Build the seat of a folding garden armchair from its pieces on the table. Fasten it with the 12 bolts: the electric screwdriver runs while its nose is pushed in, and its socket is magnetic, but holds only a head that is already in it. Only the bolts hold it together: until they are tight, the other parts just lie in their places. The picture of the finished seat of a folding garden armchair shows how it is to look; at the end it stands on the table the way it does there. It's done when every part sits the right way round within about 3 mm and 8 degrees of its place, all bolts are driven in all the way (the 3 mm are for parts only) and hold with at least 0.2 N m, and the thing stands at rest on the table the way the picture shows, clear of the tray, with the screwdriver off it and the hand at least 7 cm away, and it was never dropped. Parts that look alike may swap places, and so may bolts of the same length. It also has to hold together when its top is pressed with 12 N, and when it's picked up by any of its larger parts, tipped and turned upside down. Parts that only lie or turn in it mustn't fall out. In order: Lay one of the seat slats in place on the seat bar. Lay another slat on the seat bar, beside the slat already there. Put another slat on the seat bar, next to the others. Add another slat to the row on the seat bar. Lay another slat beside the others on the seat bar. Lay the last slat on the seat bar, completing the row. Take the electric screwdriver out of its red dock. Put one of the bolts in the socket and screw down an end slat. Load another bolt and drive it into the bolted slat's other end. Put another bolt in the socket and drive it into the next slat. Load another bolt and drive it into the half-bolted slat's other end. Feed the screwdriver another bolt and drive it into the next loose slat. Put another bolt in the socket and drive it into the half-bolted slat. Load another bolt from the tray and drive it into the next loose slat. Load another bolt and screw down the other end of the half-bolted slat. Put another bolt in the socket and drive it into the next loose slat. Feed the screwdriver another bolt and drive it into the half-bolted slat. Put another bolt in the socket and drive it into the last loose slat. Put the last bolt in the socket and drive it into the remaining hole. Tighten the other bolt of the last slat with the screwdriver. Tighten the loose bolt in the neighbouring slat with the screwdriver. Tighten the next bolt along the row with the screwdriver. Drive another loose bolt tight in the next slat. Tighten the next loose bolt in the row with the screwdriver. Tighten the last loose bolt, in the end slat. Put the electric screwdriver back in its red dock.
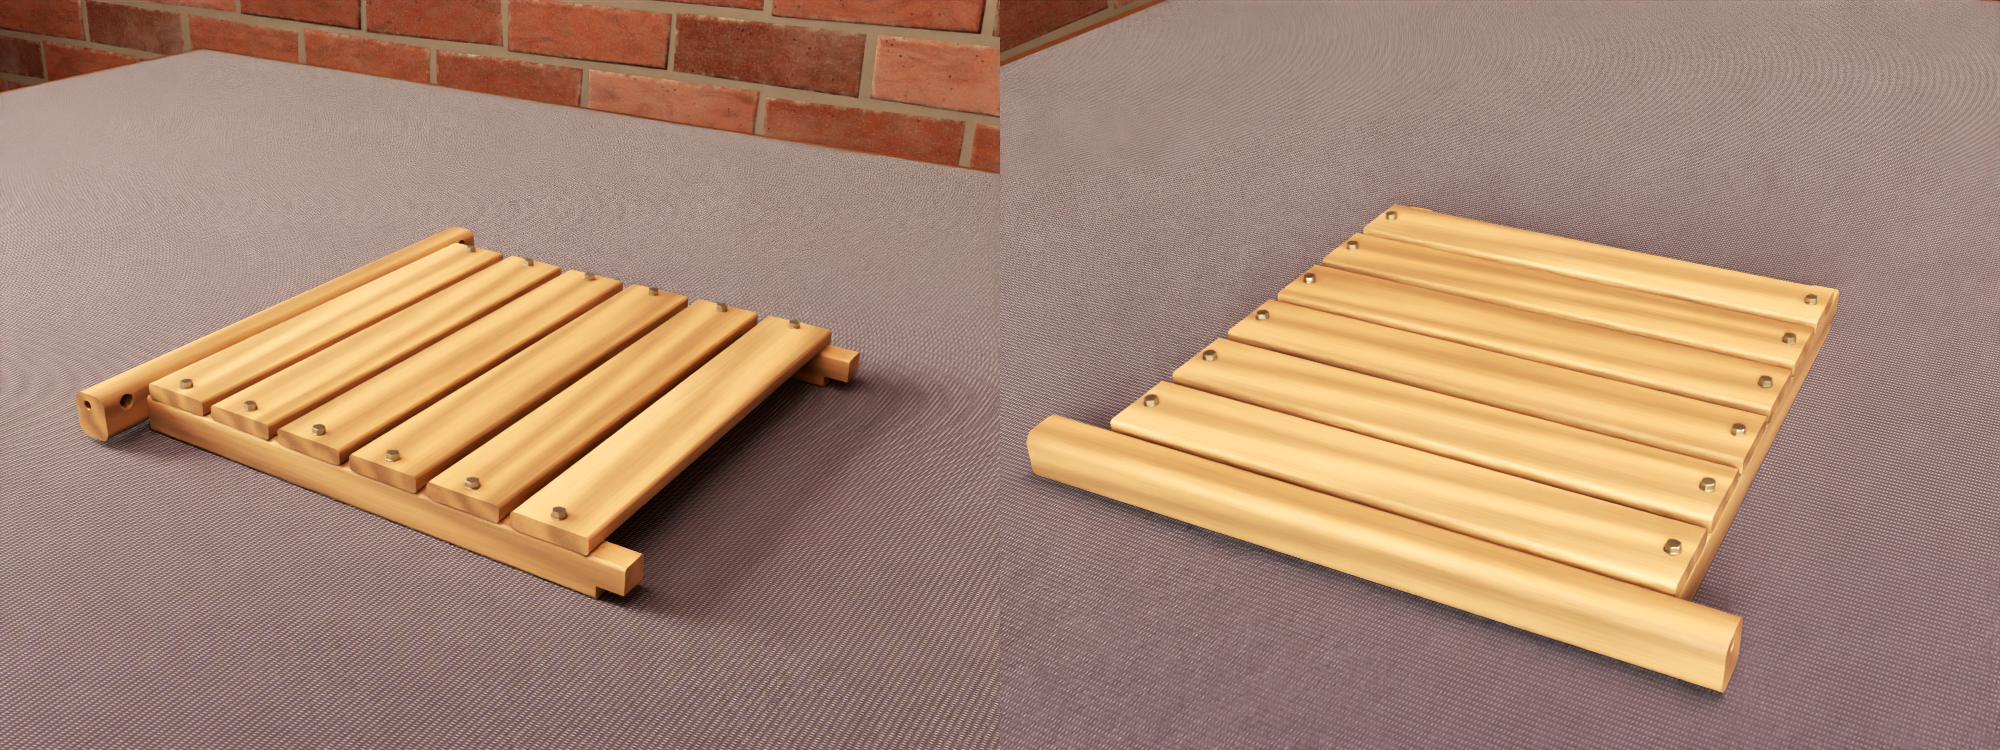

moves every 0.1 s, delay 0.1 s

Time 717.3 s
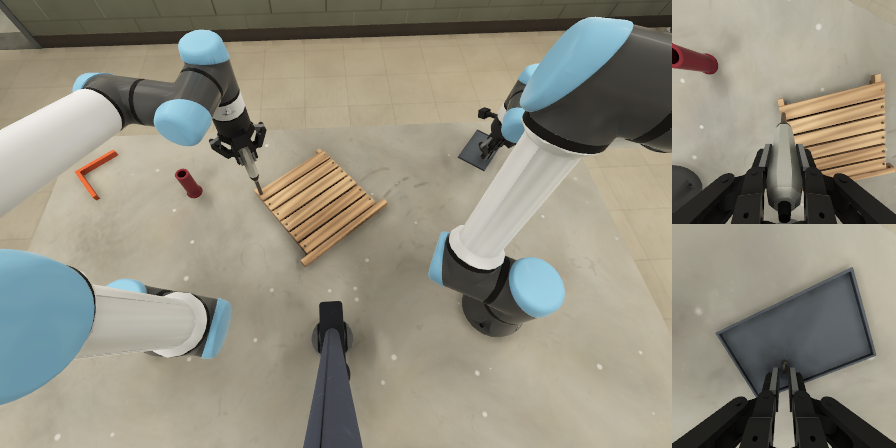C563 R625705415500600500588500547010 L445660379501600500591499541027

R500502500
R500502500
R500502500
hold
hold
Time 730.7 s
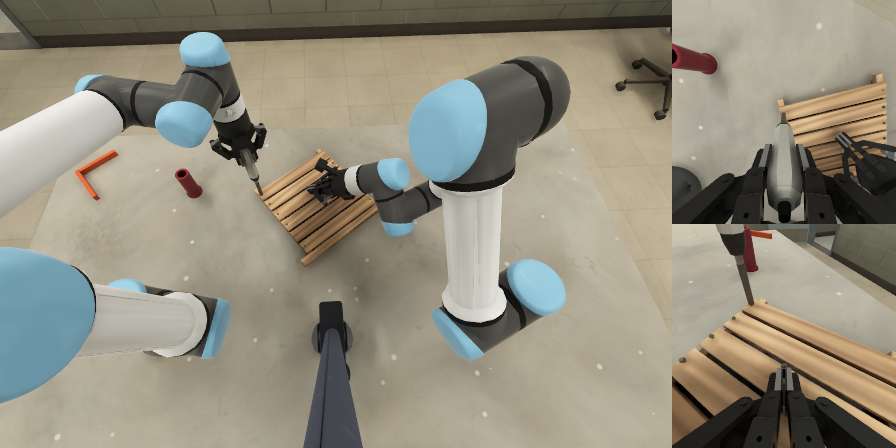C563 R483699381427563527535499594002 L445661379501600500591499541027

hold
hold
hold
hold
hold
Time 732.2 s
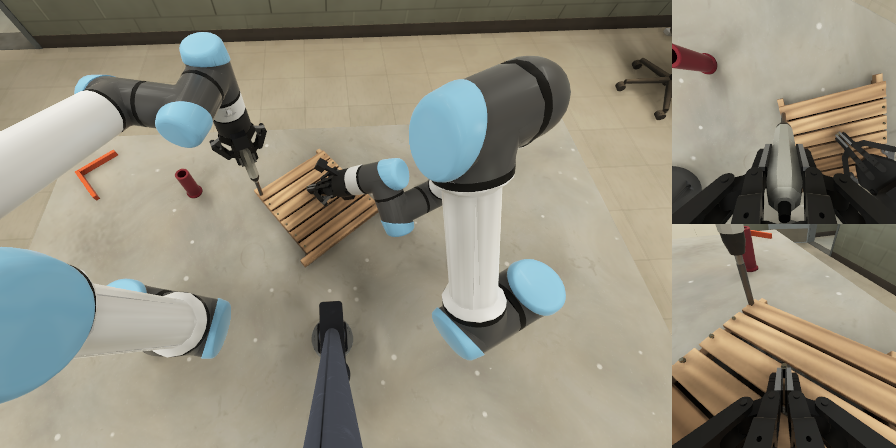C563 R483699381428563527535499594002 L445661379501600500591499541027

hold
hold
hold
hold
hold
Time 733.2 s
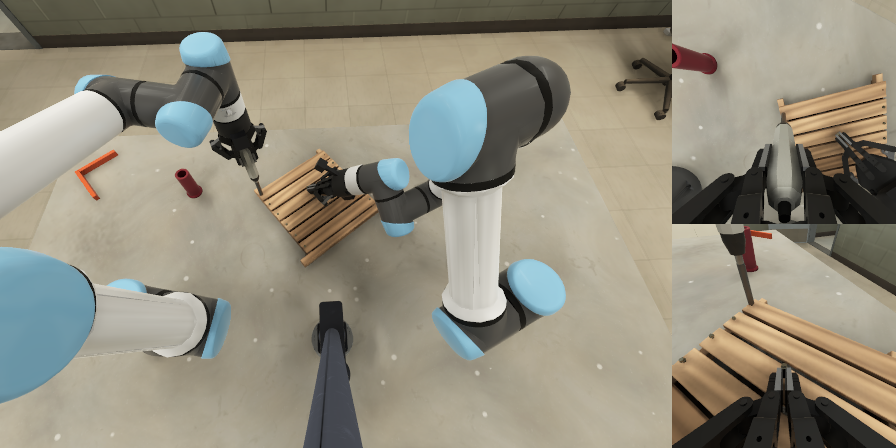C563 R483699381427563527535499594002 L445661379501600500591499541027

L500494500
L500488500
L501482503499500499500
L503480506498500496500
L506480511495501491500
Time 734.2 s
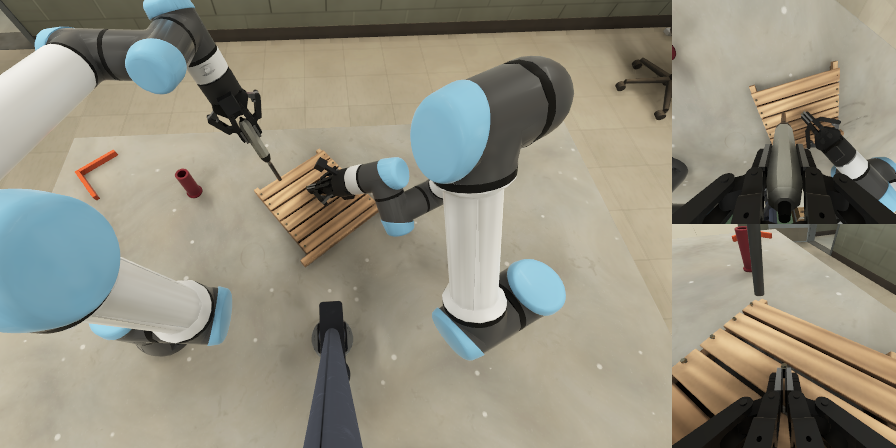C563 R483699381428564527535499594002 L449648388529595486589479541027

R500489500 L511504508497498485500
R500489500 L510507504499498491500
R500491500 L508508501
R500495500 L506508499499500498500
R500498501 L504505499
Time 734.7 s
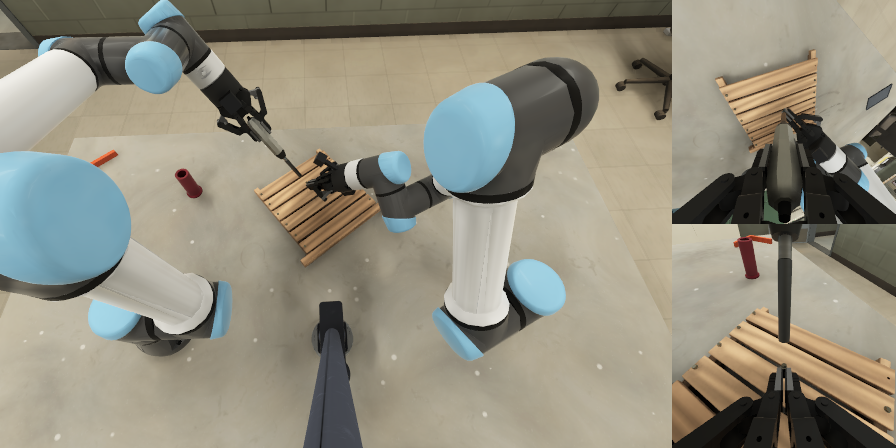C563 R483693381428564527535499594002 L455651392550584481581462545027

L502503499
R500499500 L501502499
L501502500
L501501500
hold
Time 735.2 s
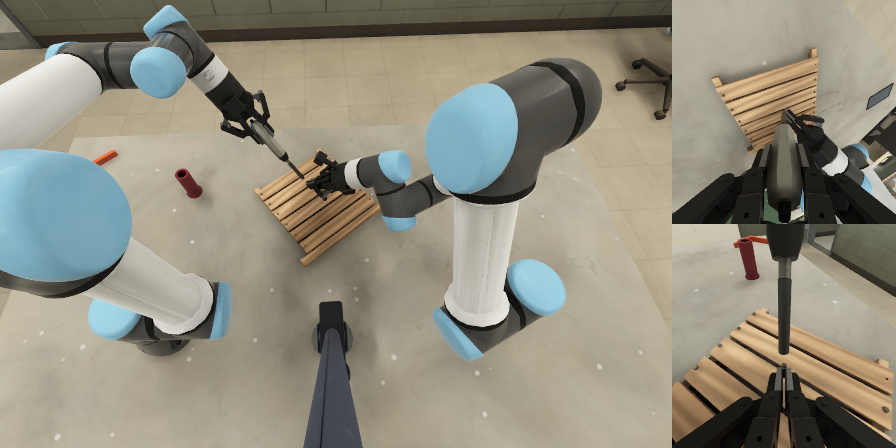C563 R483693381428564527535499594002 L456653391551584481581462545027

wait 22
L500500500
L501501500
L502502499
L502502499
L502502499501500500500
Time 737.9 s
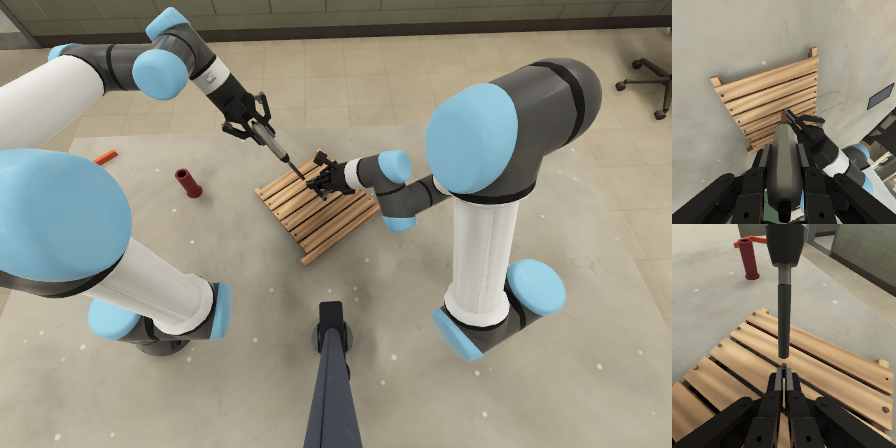C563 R483693381428564527535499594002 L457654391551584481581462545027

L502502499
L502502500
L501501500
L501501499
L501501499
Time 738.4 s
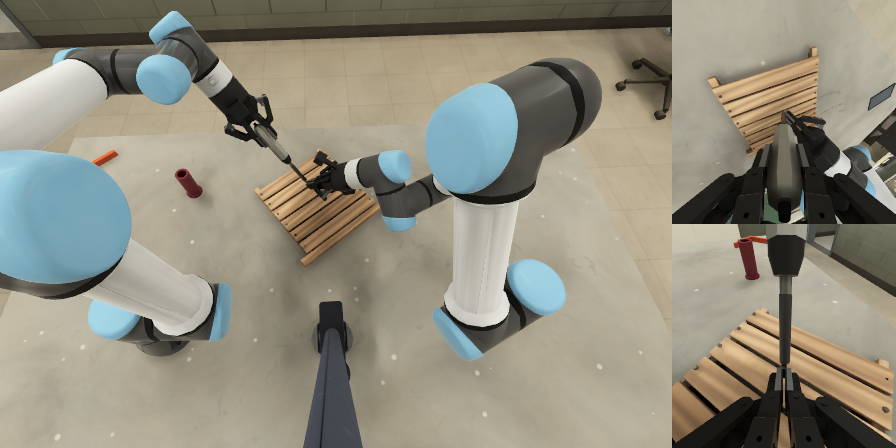C563 R483693381428564527535499594002 L458655391551584481581461545027

L501501500499499500500
L501501500496494501500
L501500500493488503500
L500500499488479504500
L500500499484473505500
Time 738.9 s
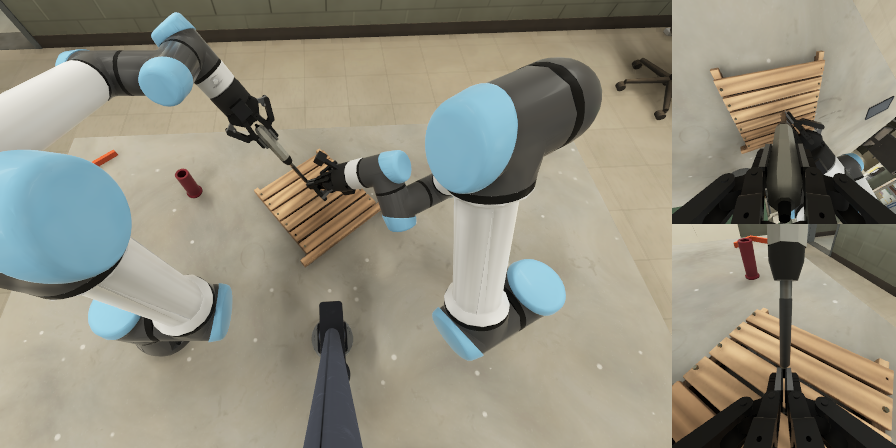C563 R483693381428564527535499594002 L459656391550585482575468558027

L500501500482471506500
L500501500486477505500
L500501500498496500500
R499499500500500500500 L501500500509516496500
L501500500517529494500
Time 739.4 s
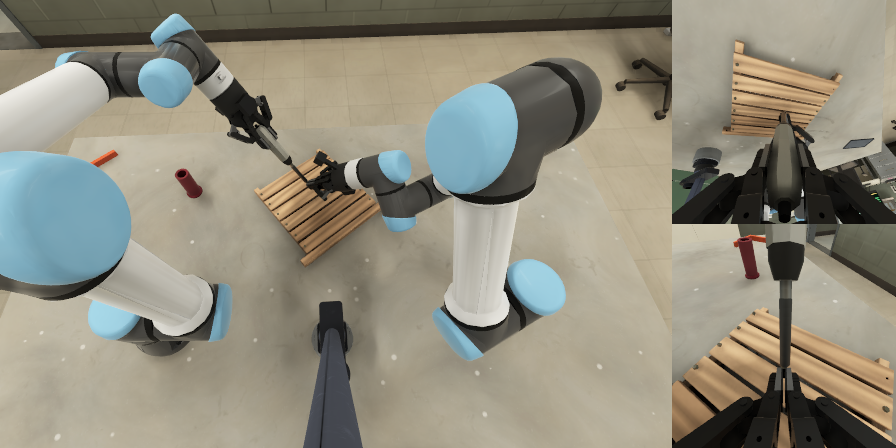C563 R483693381428564527535500594002 L458656390550584482556484582027

R500499500 L501500500522536492500
L501501500523539492500
L501501500523539492500
L500501499523538492500
L500500499519532493500
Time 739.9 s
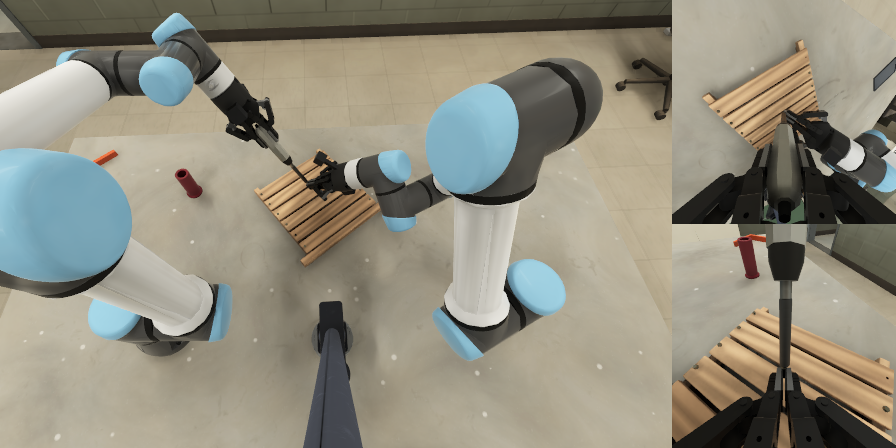C563 R483693381428564527535500594002 L459656391550584481586452516027

L501500500510517497500
L501501500500501500500
L500501500492487503500
L500501500487477505500
L501501500485474505500
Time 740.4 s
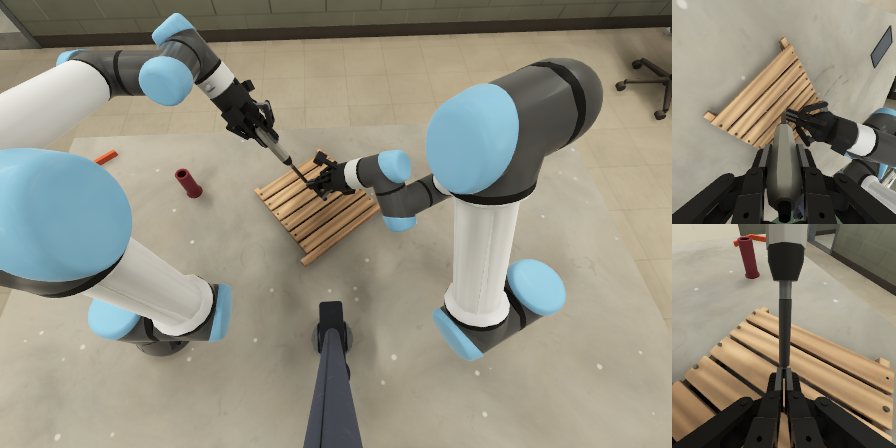C563 R483693381428564527535500594001 L459656391550584481586450506027

L501501499486476505500
L501501499489481504500
L501501499492488502500
L501501500496494501500
hold
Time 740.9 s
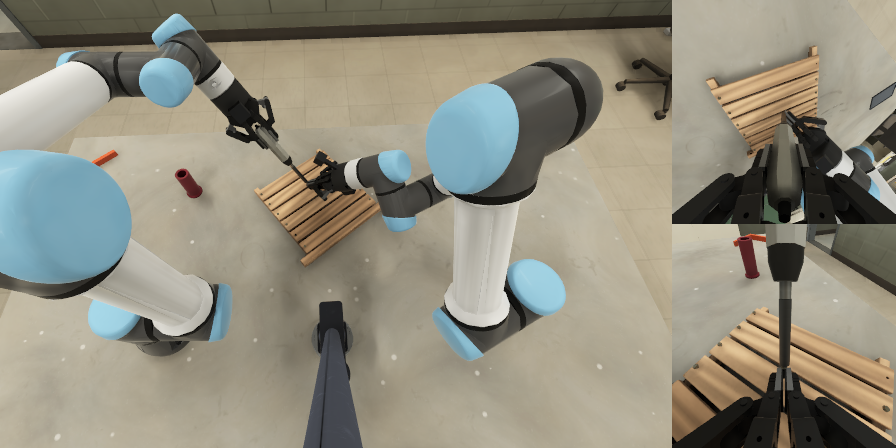C563 R484693381428564527535500594001 L459657390550584481581462544027

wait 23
L500500500
L500499500
L500498500
hold
L500499501
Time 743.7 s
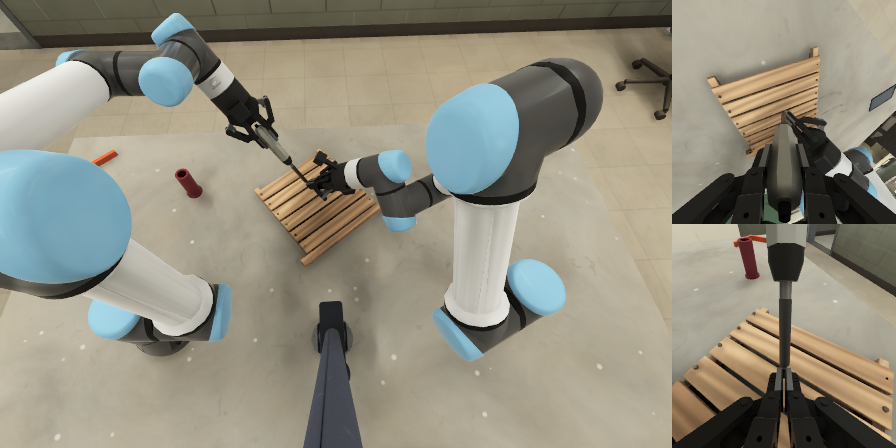C563 R483693381428564527535499594001 L458656391550585481581462545027

L500499501502503499500
L500499500505508498500
R500500500 L500499500509515496500
L500500500514524495500
L500500499516528494500
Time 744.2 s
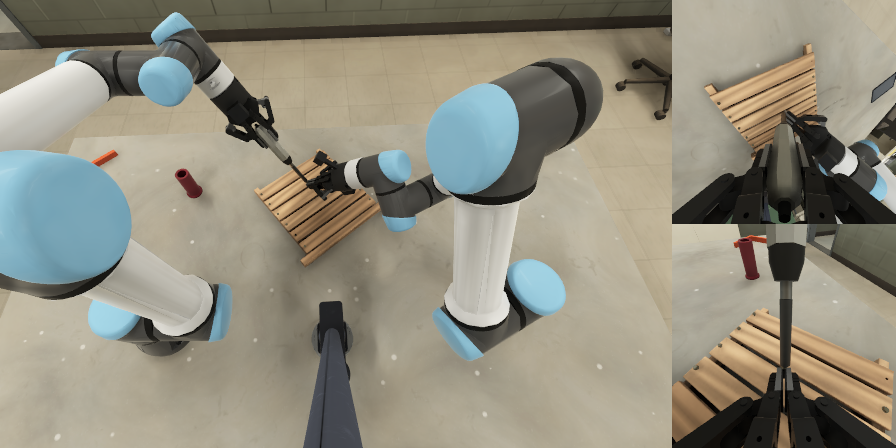C563 R483693381428564527535499594001 L459656391550584482584457532027

L500500499517529494500
L500500500
L501500500498496501500
L501500500487479504500
L500500500481468506500
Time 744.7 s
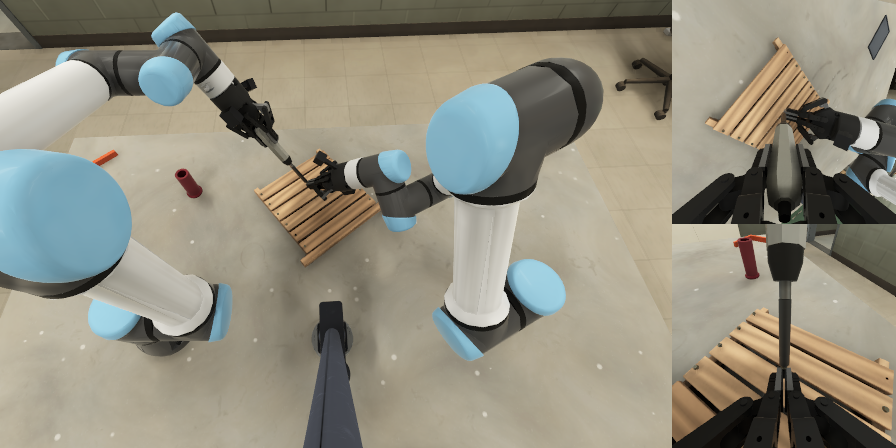C563 R483693381428564527535500594001 L459656391550585481586448496027

L500500500478463507500
L500500499477461508500
L500501499477462508500
L500501499477462507500
L501500500483472505500
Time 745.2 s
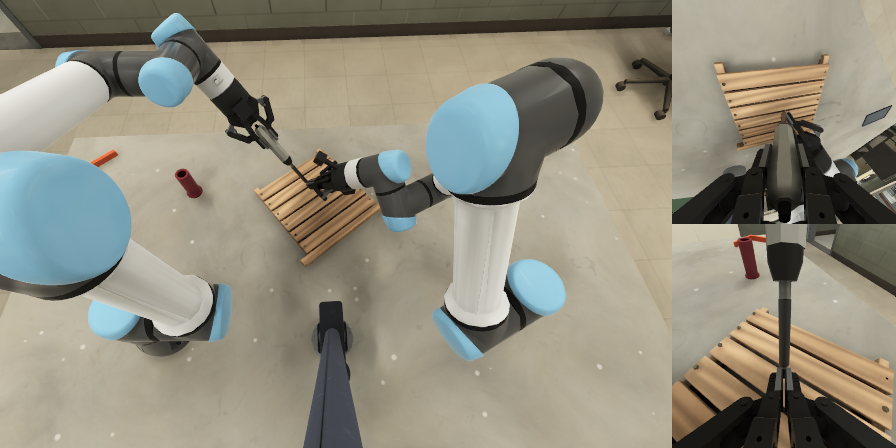C563 R483693381428564527535500594001 L459656390550585482573470561027

L501500500
L500500500503505499500
L500500500511517496500
L500499500514524495500
L500499501515526495500
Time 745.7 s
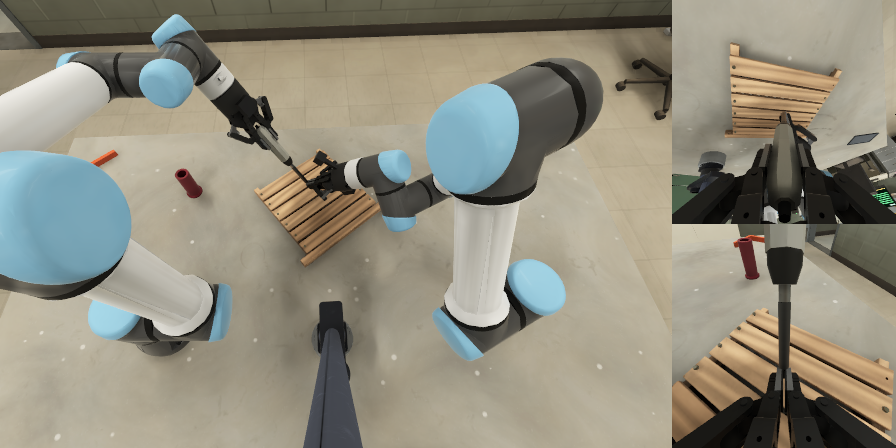C563 R483693381428564527535500594001 L459657390550584482557483580027

L501500501513522495500
L501500500510516496500
L500500500506510498500
L500500500
hold
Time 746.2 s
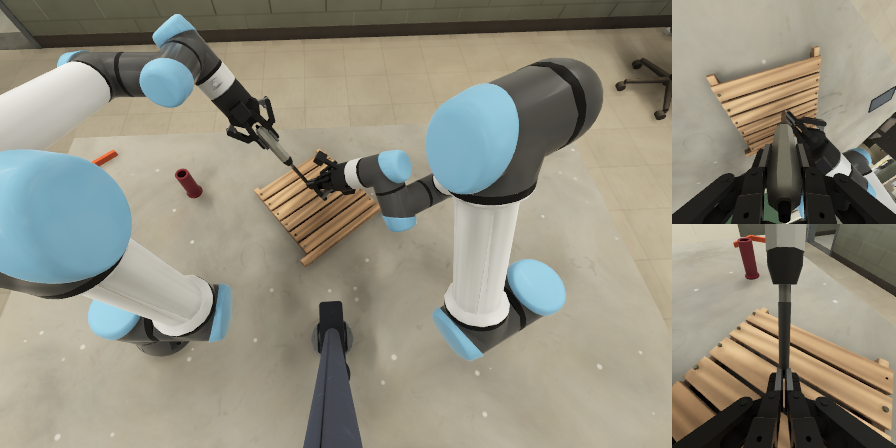C563 R483693381428564527535500594001 L459657390550584481581462545027

hold
hold
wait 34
R500500500500500500514
R500500500500500500509
L500499500
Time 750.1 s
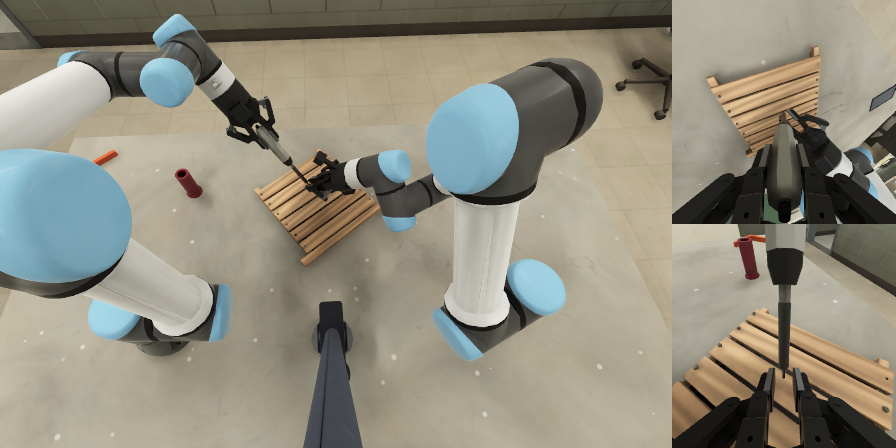C563 R483693381428564527535500594020 L459657390550584481581462545027

hold
hold
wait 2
R503497499 L499498500
R506494498 L498497501
R510490496 L498493503
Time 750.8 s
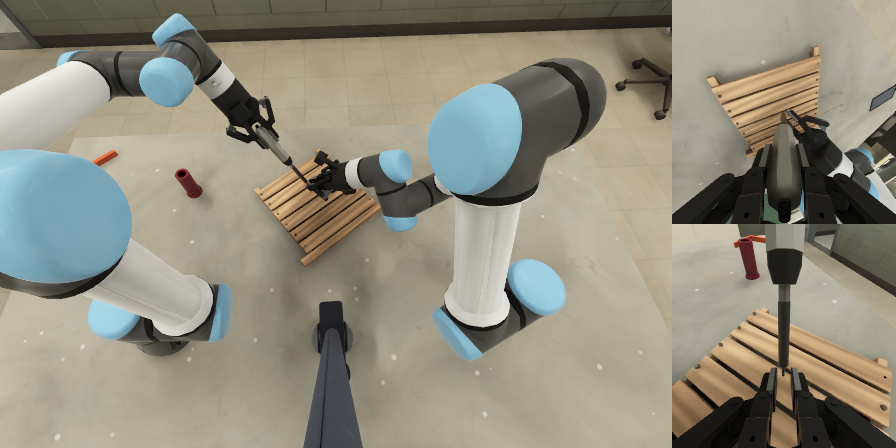C563 R484692381428564527535499594015 L459656390550585481581462545027

R514487493 L498489505500501501500
R513487489 L505486513500501504500
R510493485 L515485522500501508500
R505499485 L528487531501502514500
R500504488 L539489537504502518500
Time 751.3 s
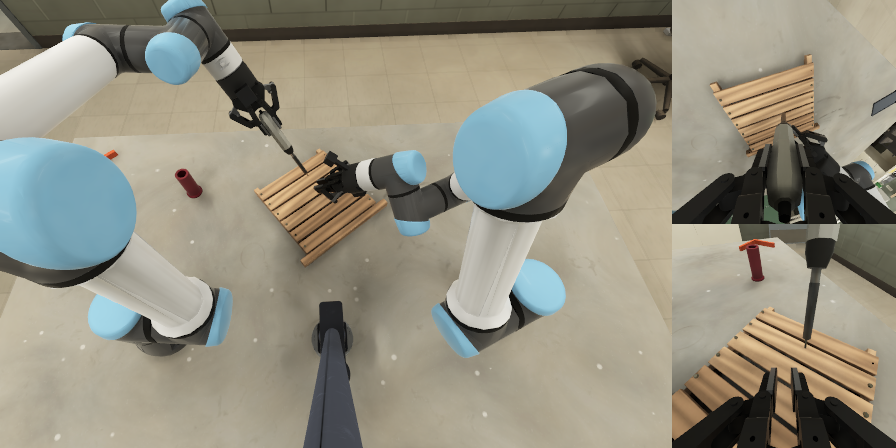C563 R490687375428564527535499594015 L462650398541589481585470544027

R499505493 L545494538506501519500
L546498535508500519500
R500500500 L543504529510499517500
L537509523511499514500
L526511515508499509500
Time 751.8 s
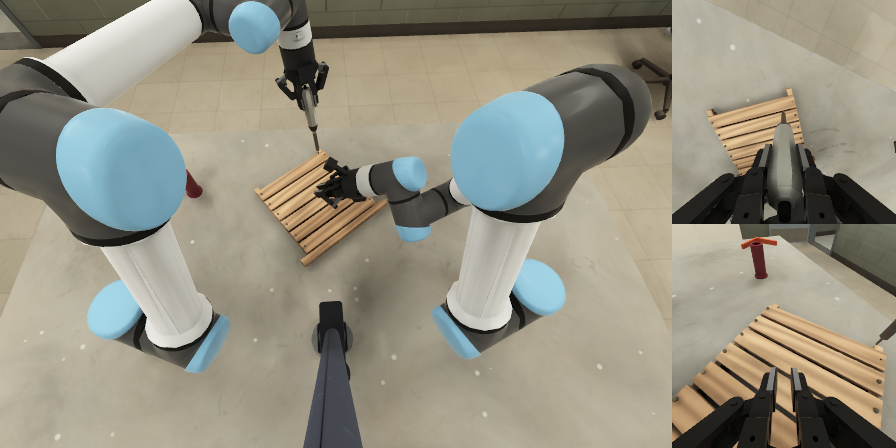C563 R490688372428564527535499594015 L486649415508599493591496540027

R500500500 L515509509505500505500
L507506504503500502500
L502504500
L499503500
hold
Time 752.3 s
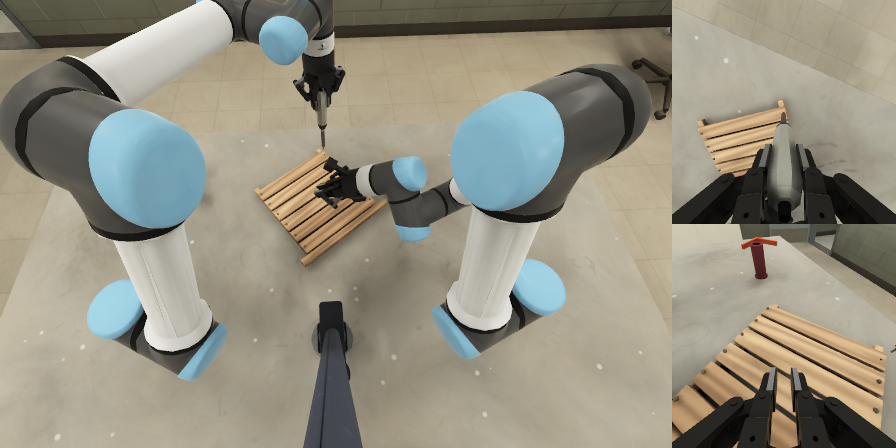C563 R490688372428564527535500594015 L492653419501600500591499541027

L500501500
L500501500
L500501500
L500501500
L500501500
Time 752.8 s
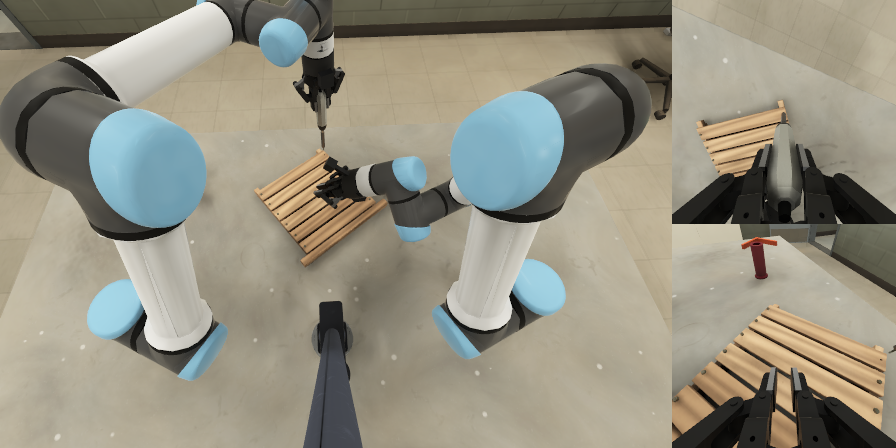C563 R490688372428564527535500594015 L492654419501600500591499541027

L500501500
L500501500
hold
L500500500
hold
L500500500
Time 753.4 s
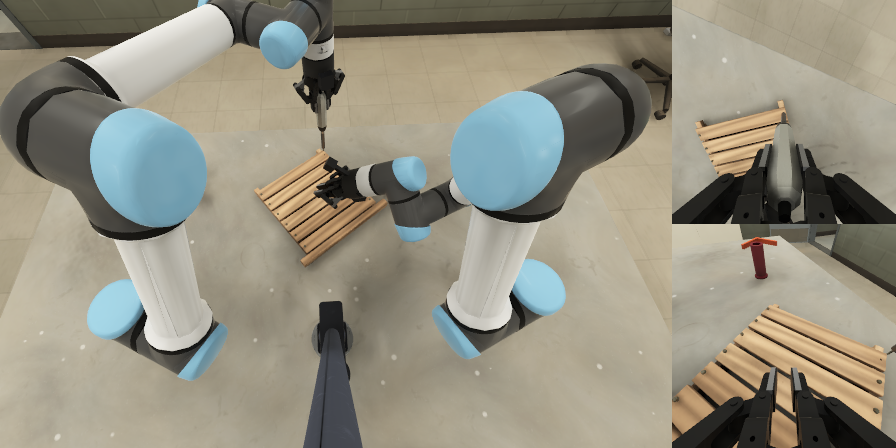C563 R490688372428564527535500594015 L492655419501600500591499541027

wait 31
L500499499
hold
L500500499
L501501498
hold
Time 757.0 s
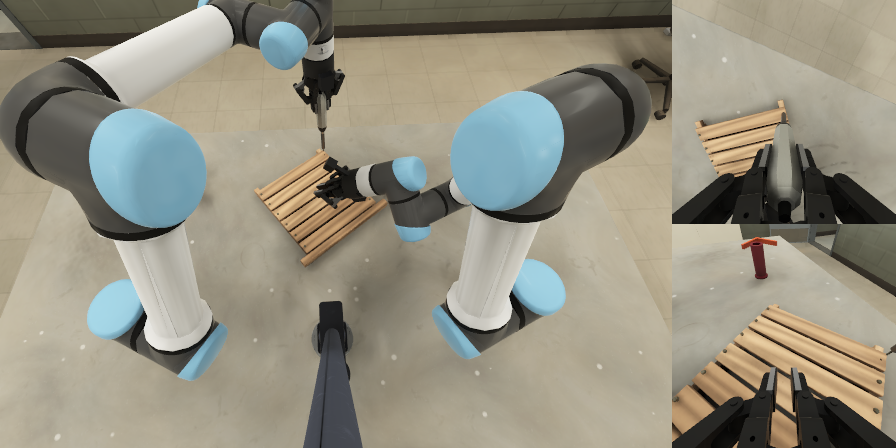C563 R490688372428564527535500594015 L492655418501600500591499541027

L501500498
L501500498
L501501498
hold
L501500498
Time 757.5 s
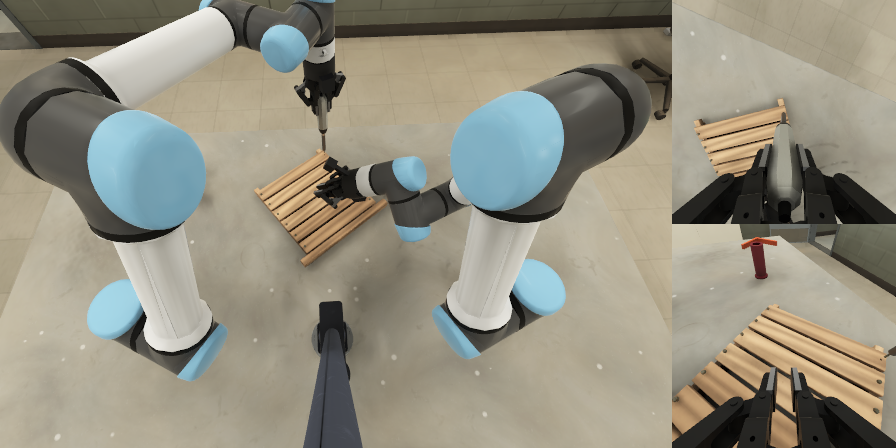C563 R490688372428564527535500594015 L492656417501600500591499541027

L501500498
L500501499
L500501500
L500501500
hold
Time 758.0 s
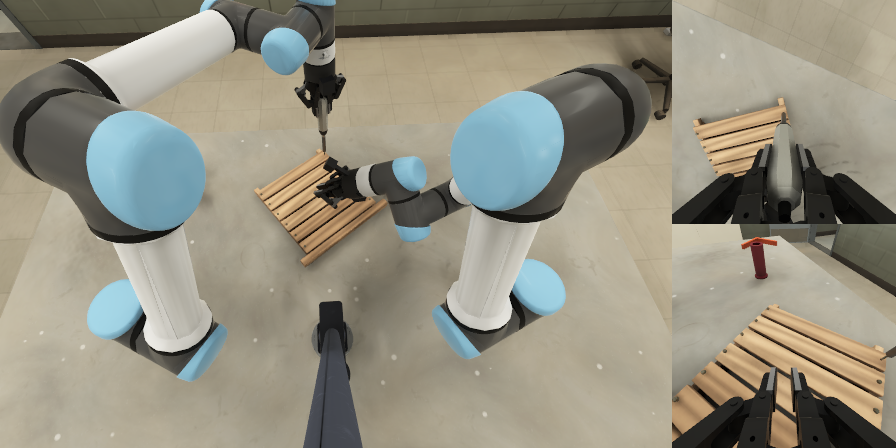C563 R490688372428564527535500594015 L492657417501600500591499541027

L500501500
hold
L500501500
hold
L500501500
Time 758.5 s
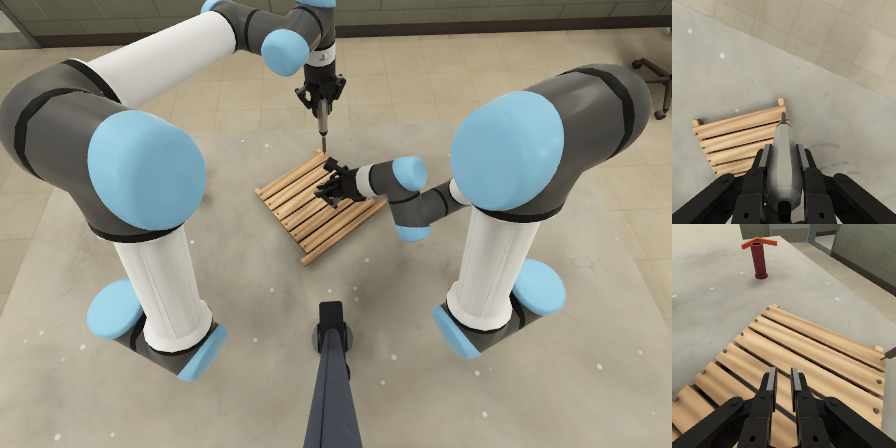C563 R490688372428564527535500594015 L492658417501600500591499541027

hold
hold
hold
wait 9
R500501500 L500500500
R500503500
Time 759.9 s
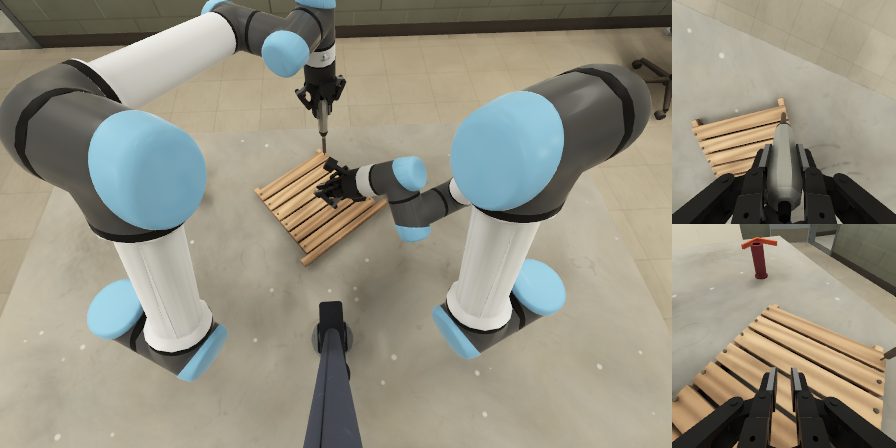C563 R490688372428564527535500594015 L492658417501600500591499541027

R500507500 L500501500
R500510499 L500501501
R500512499 L499501501
R500513500 L499501500
R500513501 L500501500
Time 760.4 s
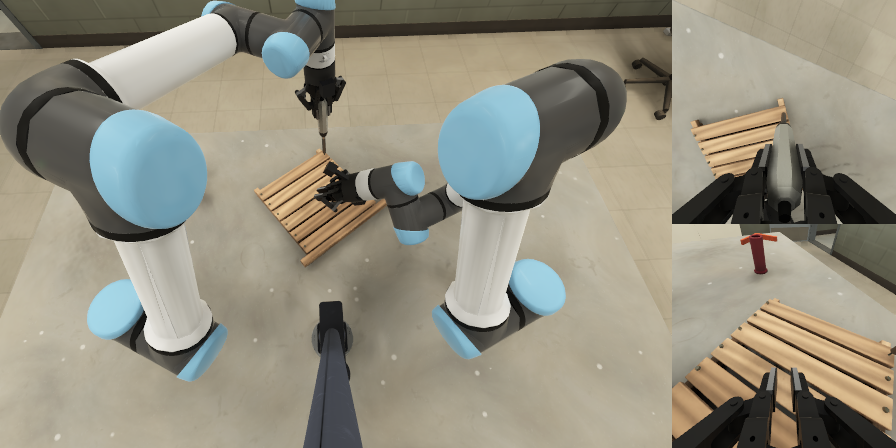C563 R490693372428564527535500594015 L492659417501600500591499541027

R500513500 L500501500
R500512500
R500509500 L500500500
R500507500 L500500500
R500505500
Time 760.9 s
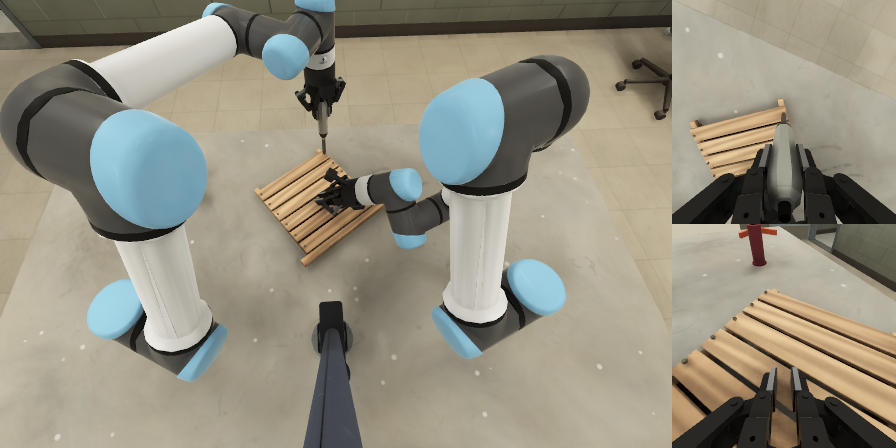C563 R490699372428564527535499594015 L492660417501600500591499541027

L499500500
R500504501
L499500500
L500500498
L501500499
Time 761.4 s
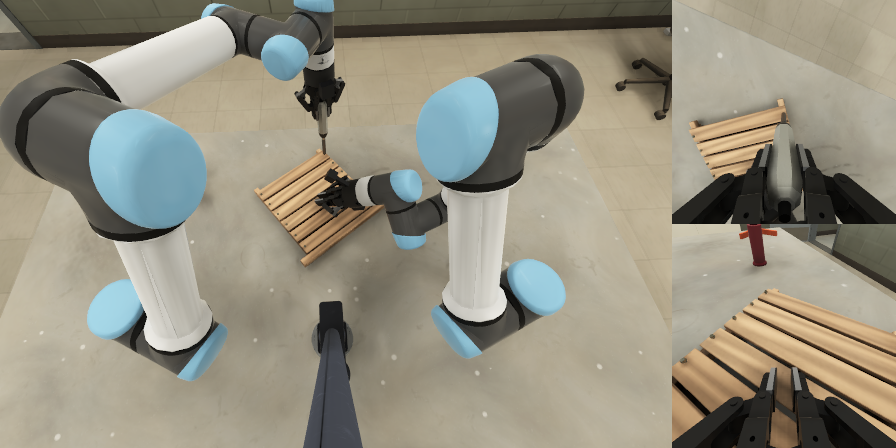C563 R490699372428563527535500594015 L492660417501600500591499541027

L502500500
L501500502
L500500502
L498500502
L497500500
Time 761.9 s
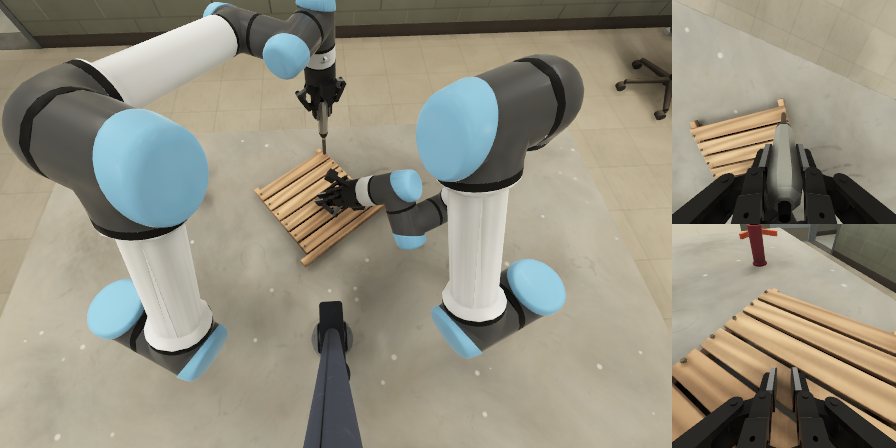C563 R490699372428563527535500594015 L492660417501600500591500541027

L498500498
L500500497
L502500498
L503500500
L502500502
